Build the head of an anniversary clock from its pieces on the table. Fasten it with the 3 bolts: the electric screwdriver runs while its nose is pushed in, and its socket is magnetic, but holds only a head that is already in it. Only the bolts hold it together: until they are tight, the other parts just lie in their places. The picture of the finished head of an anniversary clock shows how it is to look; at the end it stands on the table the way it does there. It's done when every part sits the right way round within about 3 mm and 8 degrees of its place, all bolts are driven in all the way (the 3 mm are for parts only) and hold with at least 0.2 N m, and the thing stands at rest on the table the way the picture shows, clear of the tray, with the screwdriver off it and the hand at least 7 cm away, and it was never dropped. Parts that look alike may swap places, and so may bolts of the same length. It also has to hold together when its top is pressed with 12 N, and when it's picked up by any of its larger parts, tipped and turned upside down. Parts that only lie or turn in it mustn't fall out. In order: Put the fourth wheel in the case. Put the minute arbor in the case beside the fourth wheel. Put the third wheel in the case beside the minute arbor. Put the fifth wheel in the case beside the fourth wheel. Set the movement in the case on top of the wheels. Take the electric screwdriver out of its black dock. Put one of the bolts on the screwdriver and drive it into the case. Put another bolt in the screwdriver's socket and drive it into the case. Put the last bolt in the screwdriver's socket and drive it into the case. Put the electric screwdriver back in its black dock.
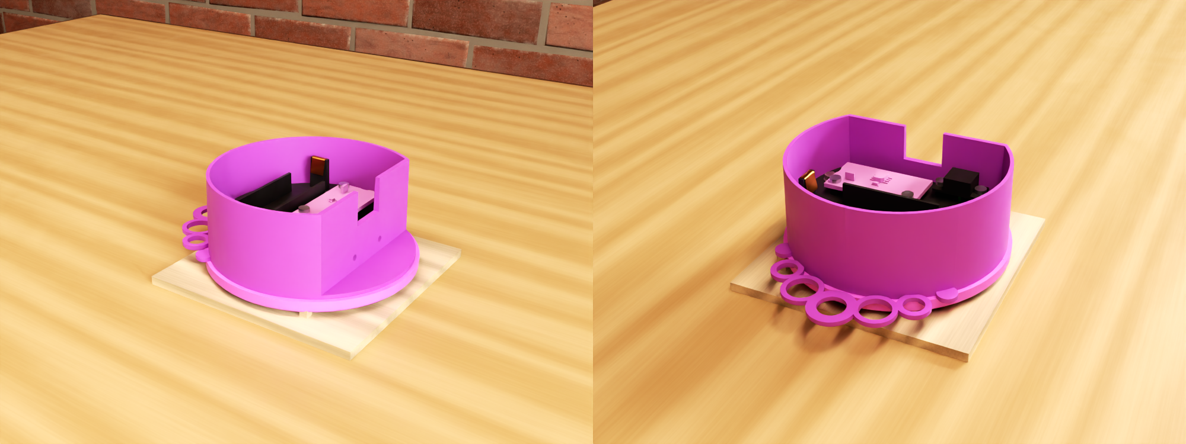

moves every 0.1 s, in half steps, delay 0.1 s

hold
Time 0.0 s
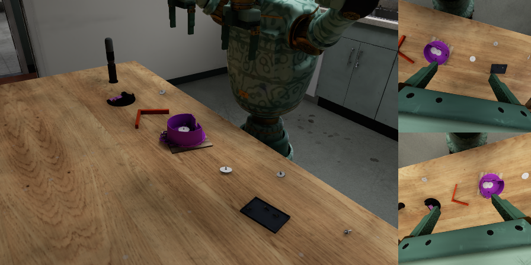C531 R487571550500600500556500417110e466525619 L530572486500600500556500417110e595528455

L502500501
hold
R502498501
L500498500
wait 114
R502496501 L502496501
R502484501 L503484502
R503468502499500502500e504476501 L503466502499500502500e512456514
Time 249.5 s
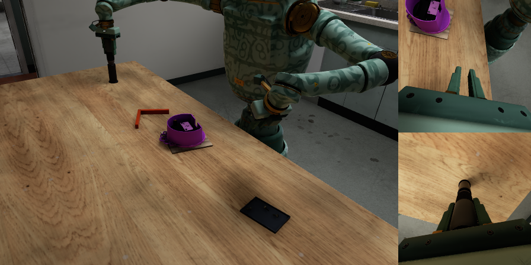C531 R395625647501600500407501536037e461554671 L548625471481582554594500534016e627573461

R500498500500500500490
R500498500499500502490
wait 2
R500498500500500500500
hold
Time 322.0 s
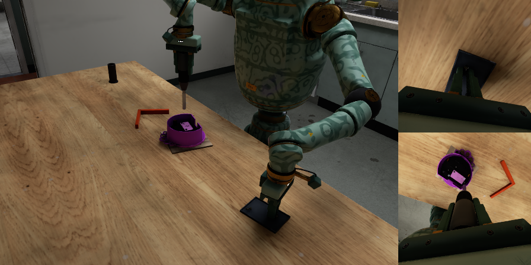C531 R489601522501600500407501536037e469536590 L553660411500600500441500419010e614594449

hold
hold
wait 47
L502496501
L502488501500498500500
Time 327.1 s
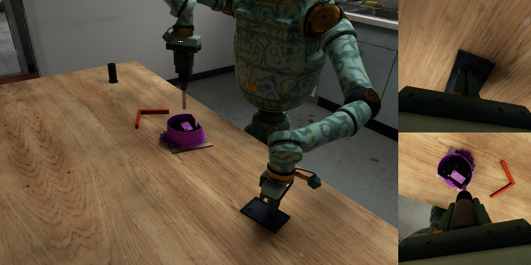C531 R489601522501600500407501536037e469536590 L553660411500600500441500419003e614595449

L498478506502492501500
L494472513505482504500
L489472527508466506500
L484474536511452509500
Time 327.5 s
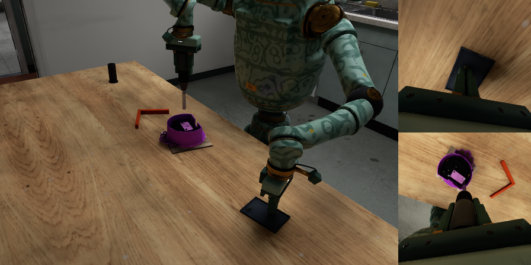C531 R489601522501600500407501536037e469536590 L552657412499600501446500416003e615593448

L478480547516438512500
L474484556520426513500
L472486557524424512500
L471486559528422510500
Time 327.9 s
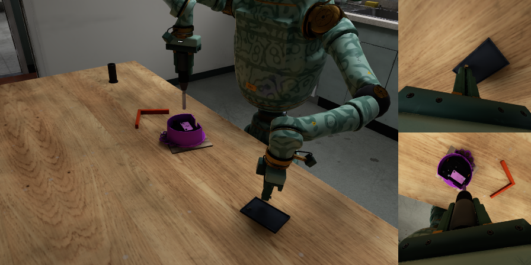C531 R489601522501600500407501536037e469536590 L548653421489599509486507401003e619592448

L472486557529422508500
L473486560532422505500
L473484560535424505500
L471484559536424503500
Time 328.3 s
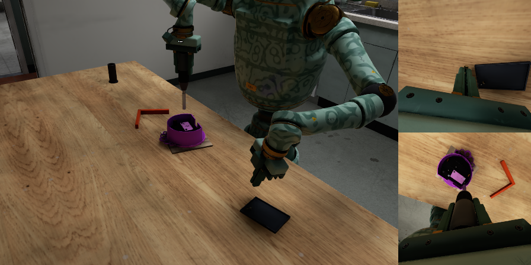C531 R489601522501600500407501536037e469536590 L542650433476595519540527412003e623591448

L472484557540426501500
L472484557544428499500
L472484557545428498500
R501496498 L472484557545432495500
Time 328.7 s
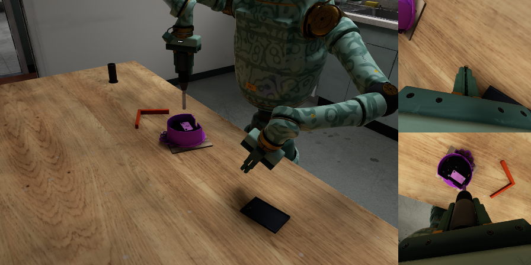C531 R489601522501600500407501536037e469536590 L536647445463588528577546456003e626590449

R506494489497500498500 L475484557549434493500
R511492473493500492500 L475484557552434493500e508510509
R520488452487500484500 L475486557553436491500
R526482432482498478500 L474484558556440488500
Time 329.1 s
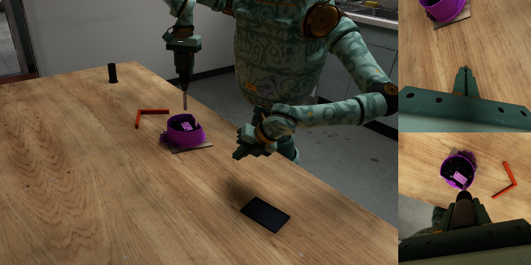C531 R490601519504600498407504536037e469537589 L531644457451579536587547515003e628591450

R532478415478498473500 L474484556557444486500
R536478403475500470500 L474484556557446486500
R535488411477500471500 L470488553551452487500
R532498428480500477500 L470492548543464491500
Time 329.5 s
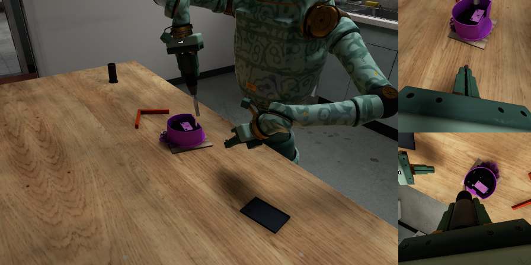C531 R497597500525595482410530533037e471546580 L525641470440567544571518568003e628594452

R526510449487500484500 L470496540531474494500
R519518469492500491500 L476500530518484497500
R512518484 L482500519
R507512495 L487500513
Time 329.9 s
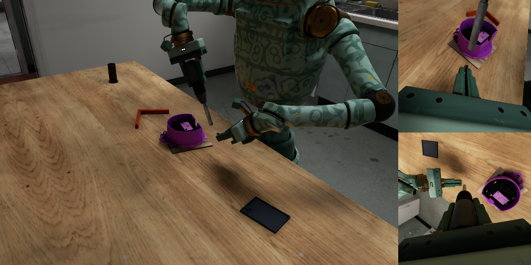C531 R502601490535590475414541530037e473552575 L519640478436561547558500581003e625598453

R503504500
hold
L502500501500500500500
hold
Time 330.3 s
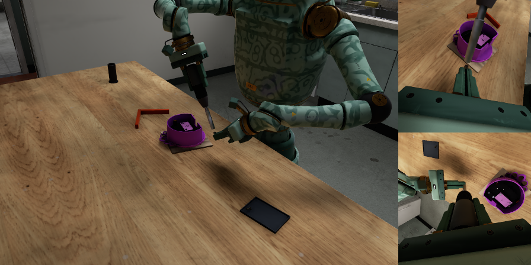C531 R503602490535590475414541530037e474553575 L517641479435561546558500581003e625599453

hold
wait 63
R502500501
R504504501
R504506501
